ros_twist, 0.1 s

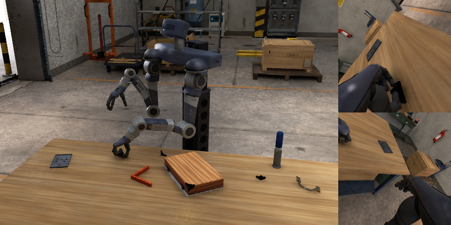R 321 -283 169, 0 0 -100, 100 0 0, 96, tips 15 -12 123, 21 106 124, 4 106 125, -13 107 122, -28 104 102. L 523 74 7, 13 12 -98, -69 72 0, 4, tips 17 -33 106, 18 -60 108, 6 -43 74, -10 -40 66, -21 -39 59. Base. Camera 1383 1634 946, -57 -74 -35, -79 62 -1

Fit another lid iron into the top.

right_twist: {linear: {x: 0.000, y: 0.000, z: 0.000}, angular: {x: 0.00, y: 0.00, z: 0.00}}
right_gripper: {position: 0.096}
right_thumb: {thumb_x: 0.000, thumb_y: 0.000, thumb_z: 0.000}
right_index: {index_x: 0.000, index_y: 0.000, index_z: 0.000}
right_middle: {middle_x: 0.000, middle_y: 0.000, middle_z: 0.000}
right_ring: {ring_x: 0.000, ring_y: 0.000, ring_z: 0.000}
right_little: {little_x: 0.000, little_y: 0.000, little_z: 0.000}
left_twist: {linear: {x: -0.011, y: -0.014, z: 0.020}, angular: {x: -0.28, y: 0.34, z: 0.00}}
left_gripper: {position: 0.005}
left_thumb: {thumb_x: 0.000, thumb_y: 0.000, thumb_z: 0.000}
left_index: {index_x: 0.000, index_y: 0.000, index_z: 0.000}
left_middle: {middle_x: 0.000, middle_y: 0.000, middle_z: 0.000}
left_ring: {ring_x: 0.000, ring_y: 0.000, ring_z: 0.000}
left_little: {little_x: 0.000, little_y: 0.000, little_z: 0.000}
cmd_vel: {linear: {x: 0.000, y: 0.000}, angular: {z: 0.00}}
